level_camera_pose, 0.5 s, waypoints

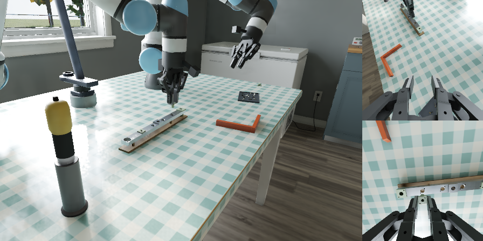R -20 245 785, -1 100 1, -61 1 -79, 18. L 238 163 1012, -44 81 -39, -48 15 86, 37. Camera 342, 1 39 92, 100 -3 0
R495561446499600501439501421018 L559541503456581461452515586037

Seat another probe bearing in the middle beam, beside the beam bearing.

R495567446498600500439499420009 L577546527468591472453511588037
